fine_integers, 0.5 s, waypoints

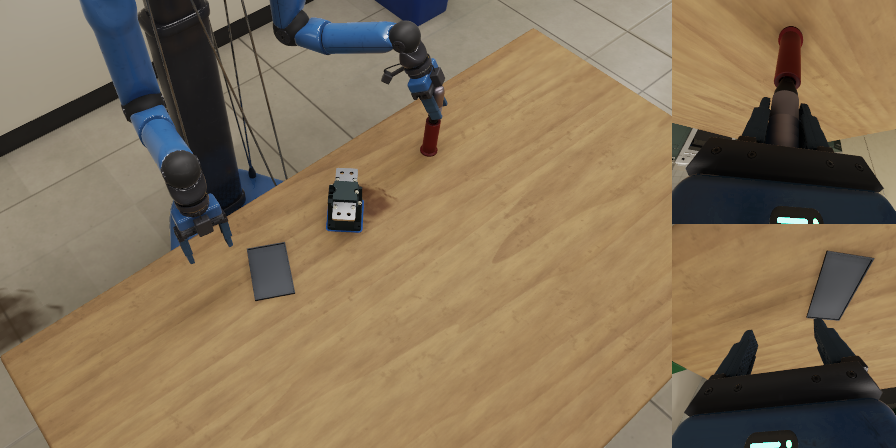R 443 -290 156, 21 -3 -98, 17 98 0, 80. L 461 396 162, 40 24 -88, -50 87 1, 39. Base. Camera 1242 -577 1359, -45 37 -81, 64 77 -1
44292,-28976,15632,2569,29216,-216,7969,46149,39587,16196,-6798,25770,1886,3879,0,0,0

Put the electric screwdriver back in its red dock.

44271,-28997,15635,2570,29215,-212,7969,46101,39603,15412,-6774,25767,1896,95,-7,-39,-1
